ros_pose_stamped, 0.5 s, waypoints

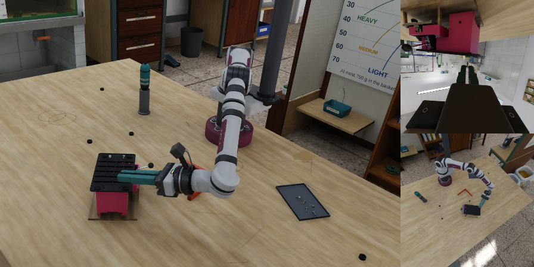R 535 136 132, 48 -85 -22, 87 49 0, 6. Camera 973 785 699, -63 -60 -49, -72 68 9
pose: {position: {x: 0.5346, y: 0.1361, z: 0.1322}, orientation: {x: 0.396, y: 0.675, z: -0.313, w: 0.538}}
gripper: {position: 0.0061}

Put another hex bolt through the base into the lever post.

pose: {position: {x: 0.5404, y: 0.1339, z: 0.1179}, orientation: {x: 0.390, y: 0.674, z: -0.313, w: 0.544}}
gripper: {position: 0.0000}
